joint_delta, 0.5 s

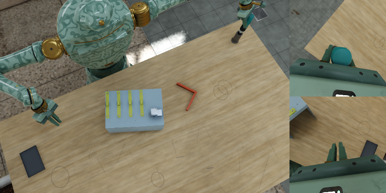R joints 74 96 -42 133 -112 86 -25, 445 -365 213, 46 15 -87, 60 -78 18, 9. L joints 121 100 -86 58 113 -95 12, 354 813 192, 40 21 -89, 46 -89 0, 33. Torso joints 196. Base. Camera 864 -83 1384, -29 13 -95, 43 90 0

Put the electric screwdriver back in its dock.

R500495502500495506501501 L481509453503510569470467 B500500500
